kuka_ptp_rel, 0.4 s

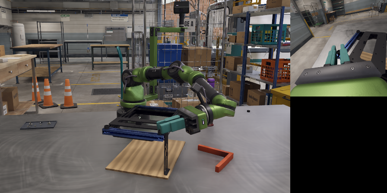R joints 10 75 -37 41 -76 104 -105, 439 -403 162, -54 -82 -18, -84 55 0, 15. Camera 859 -1052 431, -58 78 -22, 80 60 0

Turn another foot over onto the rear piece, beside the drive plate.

PTP_REL {A1 -0.03, A2 0.01, A3 0.05, A4 0.21, A5 0.03, A6 -0.15, A7 0.26}
GRIP(0.0)
